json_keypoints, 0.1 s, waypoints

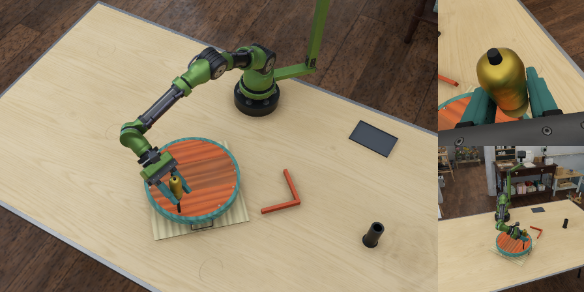R 438 -384 214, 75 43 -50, 50 -86 0, 40. Camera 1132 -463 1468, -54 15 -83, 28 96 -1
{"arm": {"points": [348.2, -435.9, 274.9, 422.9, -358.1, 214.4, 452.9, -409.7, 214.5]}}

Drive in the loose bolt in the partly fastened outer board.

{"arm": {"points": [347.9, -435.8, 264.5, 432.9, -375.3, 204.4, 442.9, -392.6, 204.5]}}
